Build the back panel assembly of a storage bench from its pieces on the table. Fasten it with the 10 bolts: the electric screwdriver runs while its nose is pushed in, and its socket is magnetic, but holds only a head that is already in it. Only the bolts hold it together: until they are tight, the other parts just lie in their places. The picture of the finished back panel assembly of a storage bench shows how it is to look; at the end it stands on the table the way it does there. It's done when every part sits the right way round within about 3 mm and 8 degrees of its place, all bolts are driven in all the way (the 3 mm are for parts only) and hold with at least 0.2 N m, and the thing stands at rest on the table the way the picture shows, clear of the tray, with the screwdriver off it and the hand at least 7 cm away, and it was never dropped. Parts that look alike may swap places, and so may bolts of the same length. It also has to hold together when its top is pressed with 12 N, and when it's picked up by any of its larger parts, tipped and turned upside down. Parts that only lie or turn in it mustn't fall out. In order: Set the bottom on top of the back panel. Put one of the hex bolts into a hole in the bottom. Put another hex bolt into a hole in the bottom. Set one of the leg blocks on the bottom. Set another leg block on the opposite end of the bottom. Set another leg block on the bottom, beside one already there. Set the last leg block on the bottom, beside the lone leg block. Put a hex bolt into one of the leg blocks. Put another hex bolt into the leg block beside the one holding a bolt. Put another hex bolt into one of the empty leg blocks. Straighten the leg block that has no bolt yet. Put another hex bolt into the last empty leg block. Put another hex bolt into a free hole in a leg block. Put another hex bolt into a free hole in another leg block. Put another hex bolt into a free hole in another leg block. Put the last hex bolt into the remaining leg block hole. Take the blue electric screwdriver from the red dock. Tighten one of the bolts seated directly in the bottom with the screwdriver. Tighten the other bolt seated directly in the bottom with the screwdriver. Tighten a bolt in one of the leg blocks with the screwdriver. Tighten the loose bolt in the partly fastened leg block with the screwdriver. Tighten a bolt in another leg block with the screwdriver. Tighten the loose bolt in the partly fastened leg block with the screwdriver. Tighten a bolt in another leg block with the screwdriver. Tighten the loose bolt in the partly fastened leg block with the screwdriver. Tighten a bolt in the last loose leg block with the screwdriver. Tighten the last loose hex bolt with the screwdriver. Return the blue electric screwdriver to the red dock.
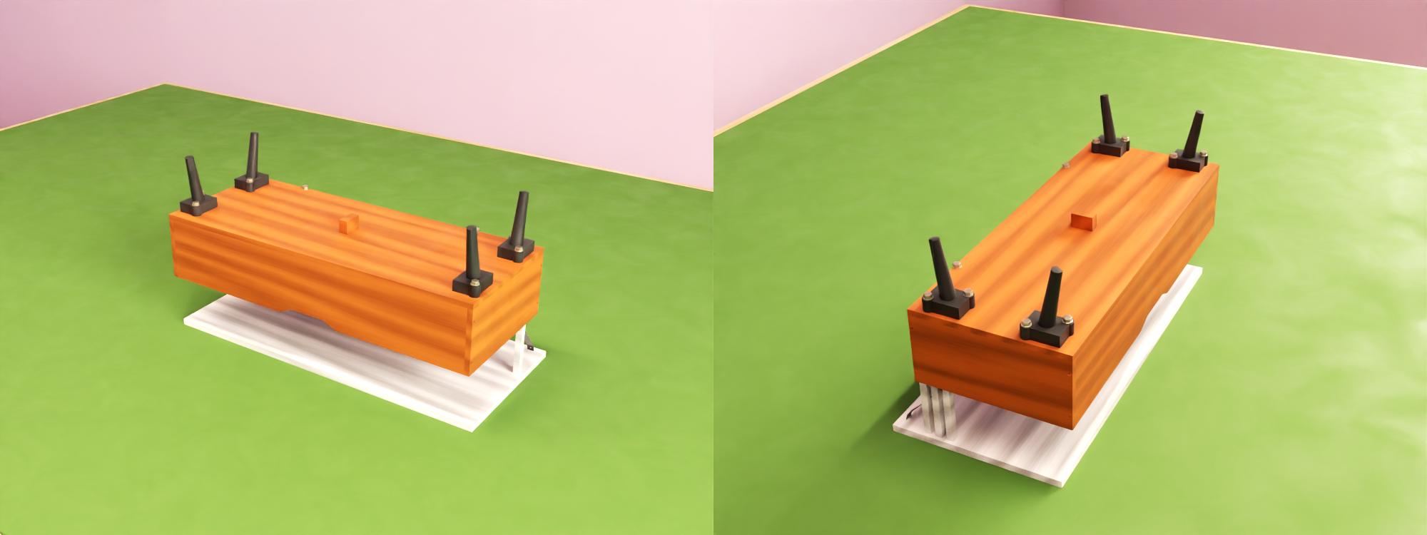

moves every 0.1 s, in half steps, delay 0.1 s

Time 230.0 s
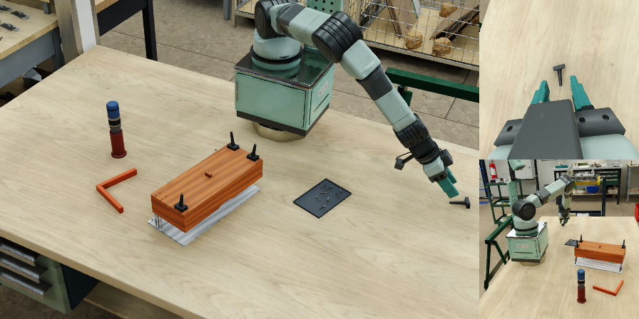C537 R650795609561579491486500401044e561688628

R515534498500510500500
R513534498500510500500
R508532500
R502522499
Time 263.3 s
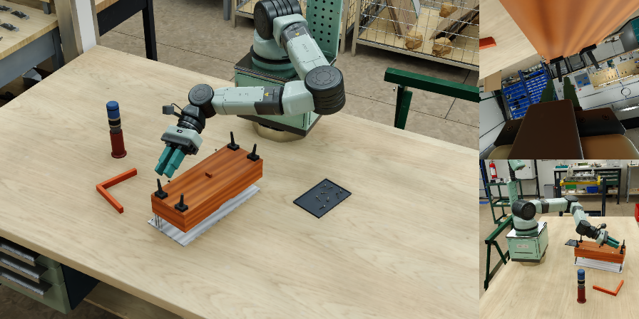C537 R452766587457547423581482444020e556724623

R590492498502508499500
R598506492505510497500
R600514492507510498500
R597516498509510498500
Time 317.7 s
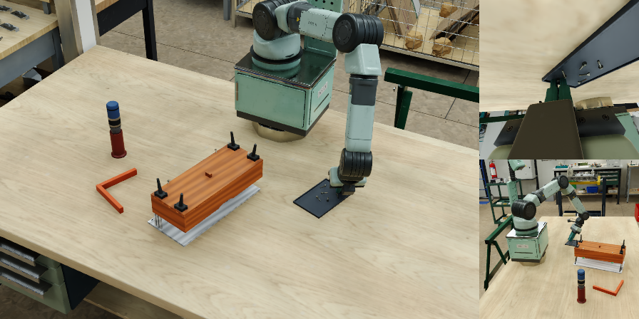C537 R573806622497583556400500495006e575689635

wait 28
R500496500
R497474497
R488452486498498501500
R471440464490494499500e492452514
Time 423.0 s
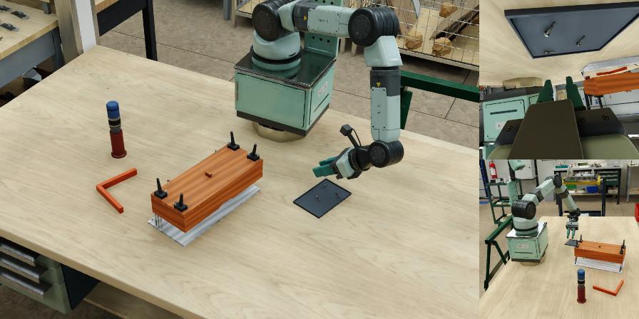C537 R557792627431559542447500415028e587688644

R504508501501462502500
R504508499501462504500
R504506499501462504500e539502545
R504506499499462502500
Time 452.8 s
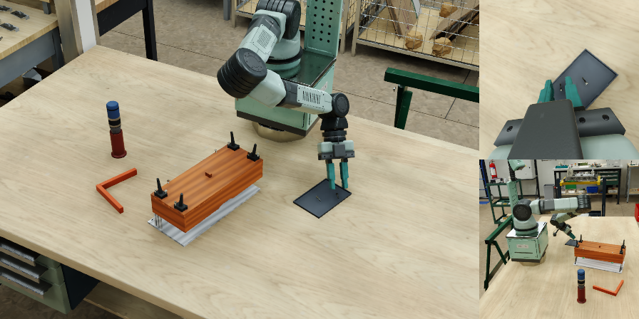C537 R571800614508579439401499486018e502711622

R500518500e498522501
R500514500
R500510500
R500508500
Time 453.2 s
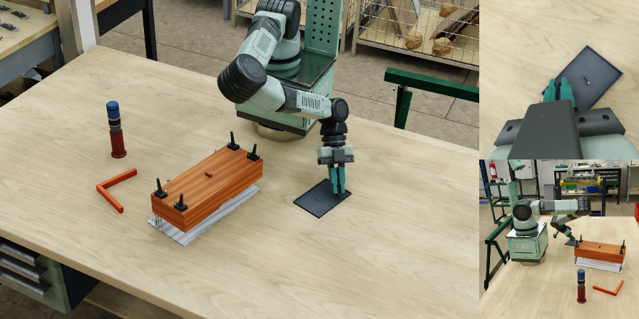C537 R571804614508579439401499486011e502715622

R500508500
R502508501
hold
R500502500
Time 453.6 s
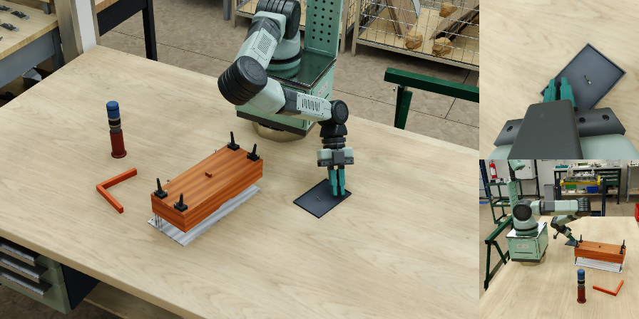C537 R571805614508579439401499486011e502716621

R500502500500500500489
hold
hold
hold
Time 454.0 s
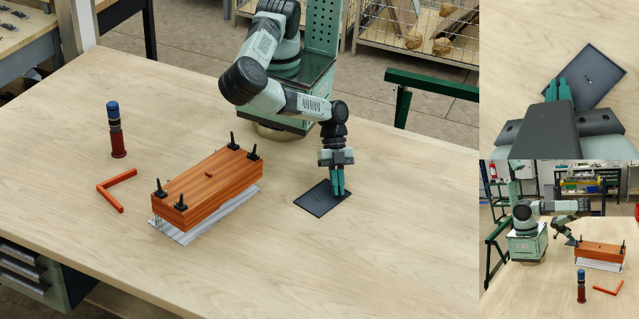C537 R571805614509579439401500486006e503716621

hold
hold
hold
R498502499500500500500
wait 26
R498486499
R496462499500496500500
R493442496500486500500e470436510
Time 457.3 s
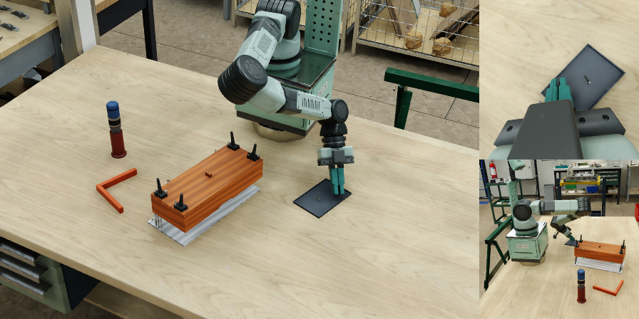C537 R571803614509579439401500485006e502715621

R486436492502474501500
R479442487504466501500
R477454485504464501500e438414540
R474464482506464502500
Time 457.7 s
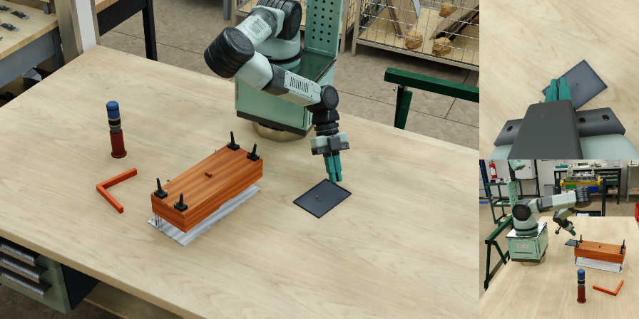C537 R567791612520580443406499466006e494698626

R472468481506464502500
R468470480506464502500
R465472477507464504500
R462474474508464507500
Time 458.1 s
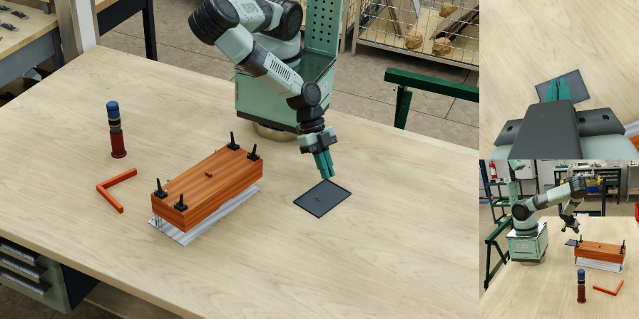C537 R561784608532582453419499442006e484681636

R457476475508464507500
R455478476508464507500
R455480476510466509500
R452482473509466511500
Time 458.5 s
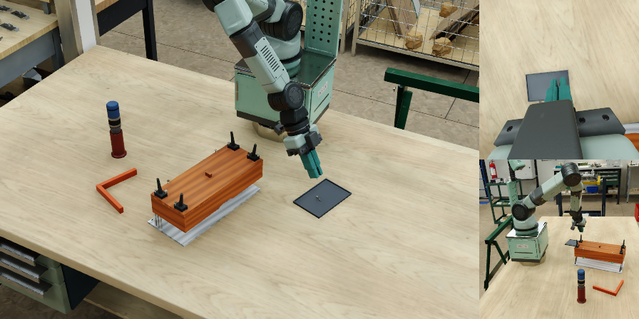C537 R552779603538587468437499422006e488662644

R448484472509468513500
R444486471510468516500
R444488471509468517500
R442490472509470519500
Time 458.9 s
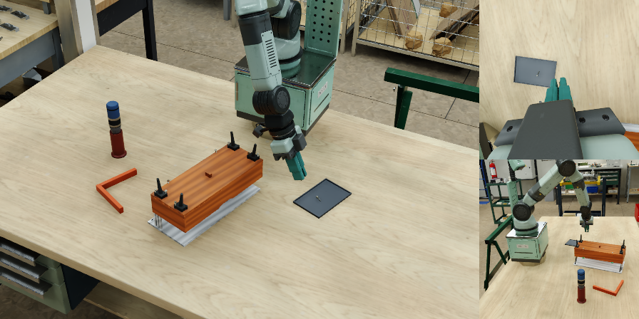C537 R540776597535592484458500409006e504652646

R439492473508472521500
R438494471508472523500
R436496468507474525500e537512482
R432496469505476526500
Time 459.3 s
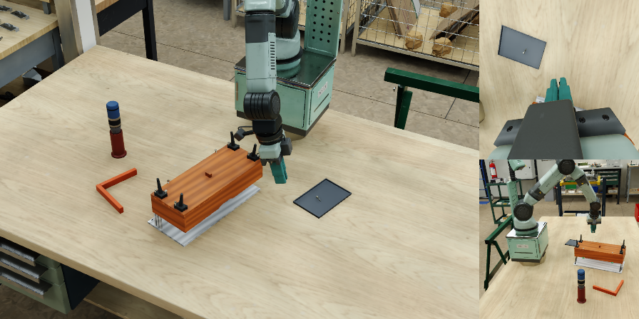C537 R526774591522598496479500402006e513652643

R431496471504478528500
R429496471503478530500
R431500471503480530500
R431502473501482532500
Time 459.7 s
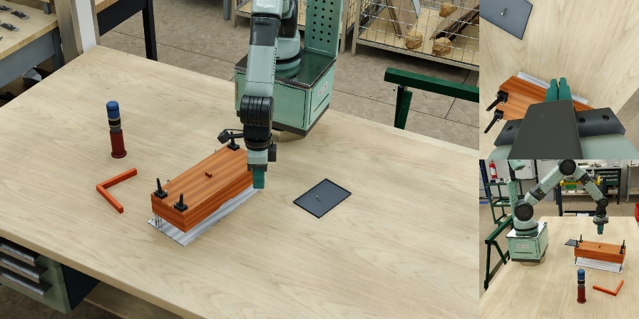C537 R511773584501600501495501400006e519655640

R429500471500482534500
R429498471500484535500
R431496473498488535500e543522483
R432498476496490534500
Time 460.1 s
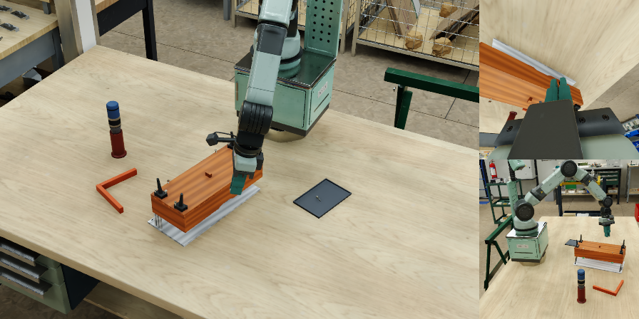C537 R496773578477597501507502400006e525659636

R434498476495490536500
R437498479495492536500
R437498479495492536500
R437500481495494536500
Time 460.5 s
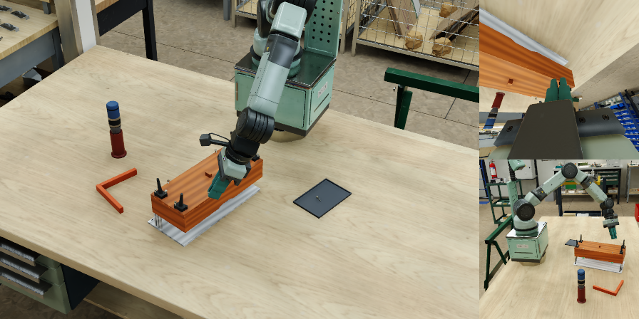C537 R482772574452588496513502401006e534665632

R443502483494496534500
R452504486495498530500
R466504490496498522500
R481504494498498514500
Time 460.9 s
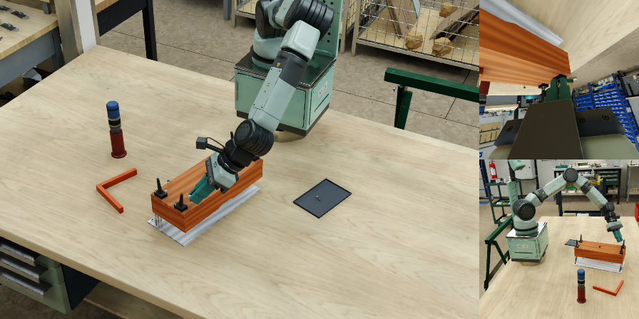C537 R471773570434575492515503401006e542675628

R492502500498500506500
hold
hold
hold
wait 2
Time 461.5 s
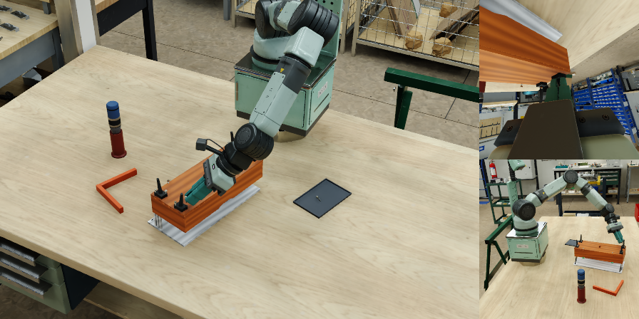C537 R469773570431572491516502401006e545679626

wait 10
R500502500
R498508499
R496510499
R499508498
R501504498
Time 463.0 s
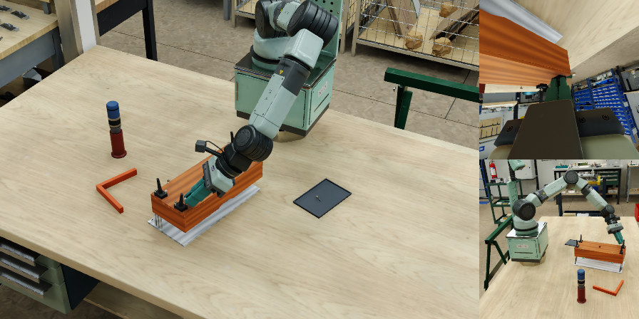C537 R468774570431572491515502401006e545680626

R500504500
hold
R500502500
R500502500
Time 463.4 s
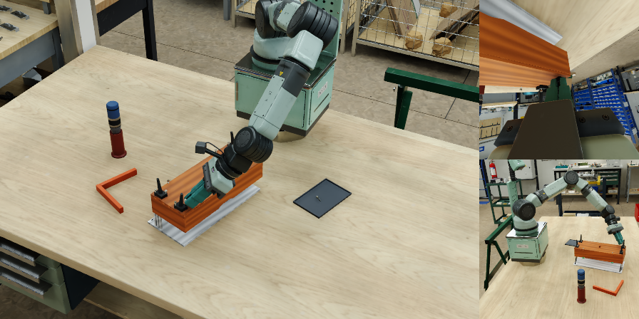C537 R468775570431572491516502401006e545680626

R500504500
hold
hold
hold
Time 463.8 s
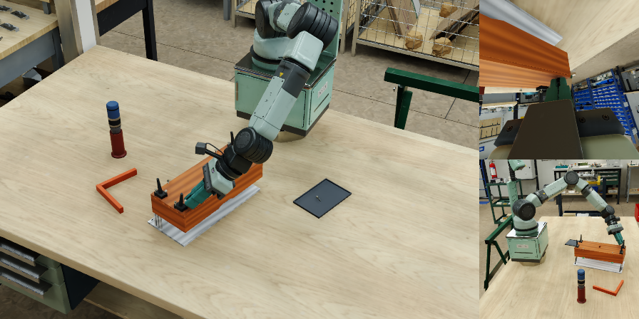C537 R468776570431572491516502401006e545681626

hold
hold
hold
hold
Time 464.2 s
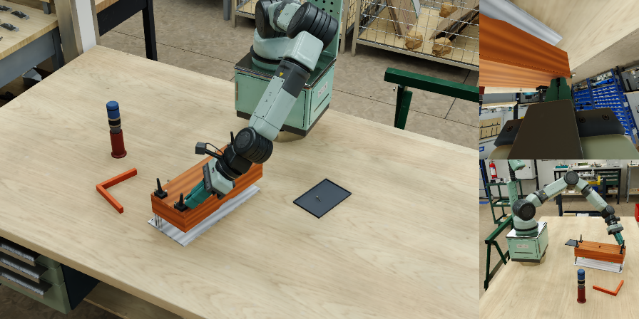C537 R468776570431572491516502401006e545681626

R500502500
R500506500
hold
hold
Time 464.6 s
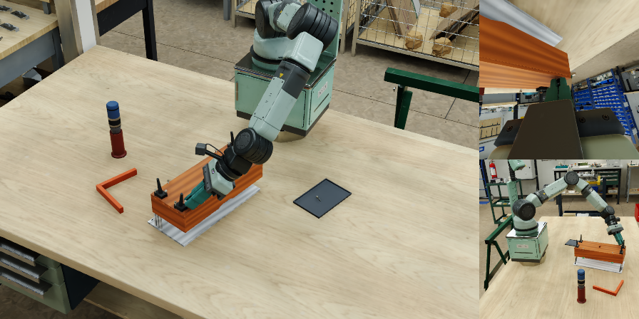C537 R468776570431572491515502401006e545681625

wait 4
R500500500500500500514
R500500500500500500505
hold
hold
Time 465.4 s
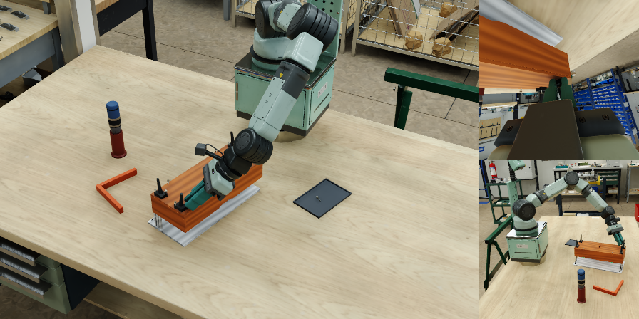C537 R468776570431572491516502401011e545681625

hold
hold
hold
hold
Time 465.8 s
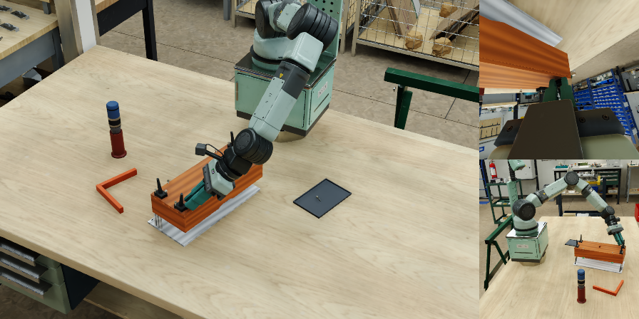C537 R468776570431572491516502401011e545681625

hold
hold
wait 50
R504496499
R518482501500498500500
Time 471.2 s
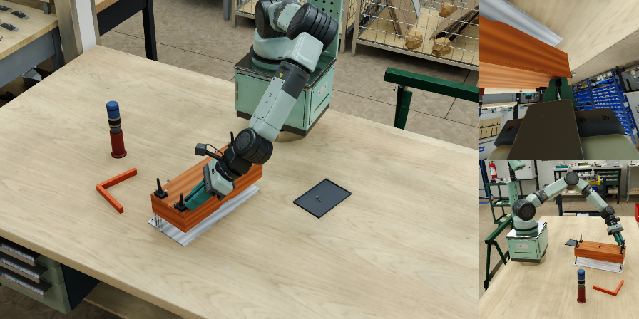C537 R469776570431572491515502401011e545681625

R532470503500492500517
R545472503500482500500
R551482503500472500500
R548492502499466502500
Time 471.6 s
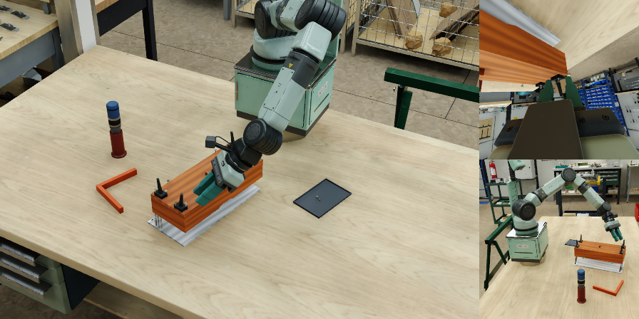C537 R476771570432572484525502403028e550676629

R541498502499462502500
R539504503500464500500
R541506504500464500500
R541506504499462502500
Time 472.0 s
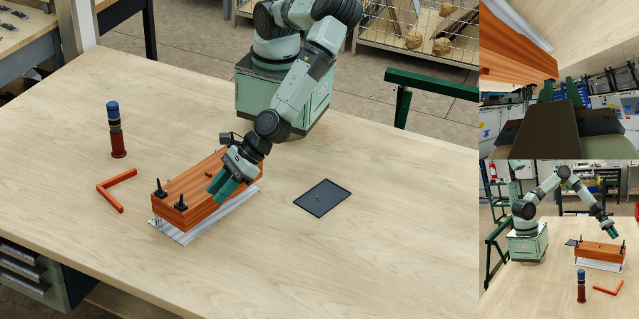C537 R485771571438571467550502413028e560673634

R540508506499462502500
R540508506499464502500
R544508507499464502500e553530520
R546506507498464501500
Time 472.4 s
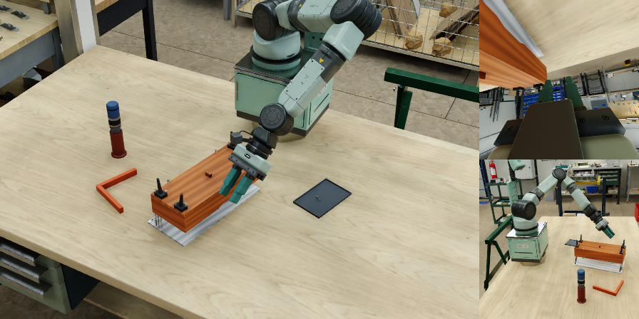C537 R494773572449570451572503430028e573678638

R545506509498464501500
R545510511498464501500
R546512514498464501500
R548512514498464501500
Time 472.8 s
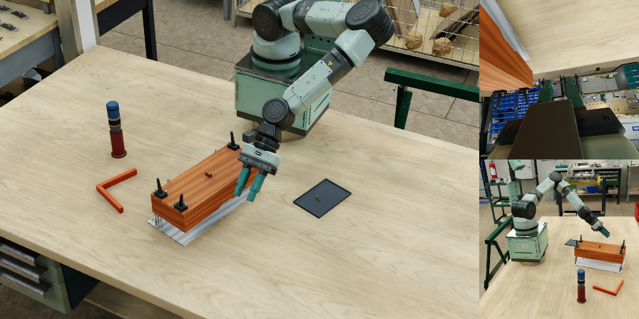C537 R504775574464569438588503452028e583686642

R549514517496464501500
R551516519496464499500
R553518520496462501500
R554518522494462500500
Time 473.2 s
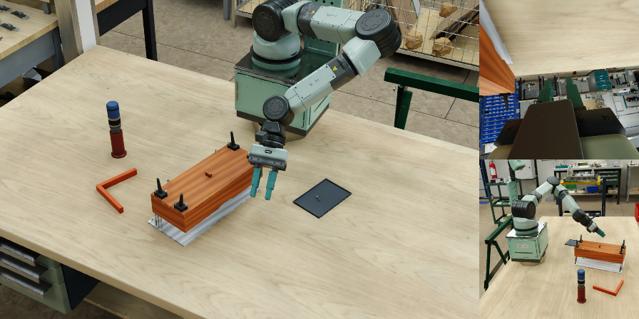C537 R515778578482567428597502477028e590694645

R555518527494464500500
R557520532494464498500e521548513
R559522534492464498500
R561526541492466498500
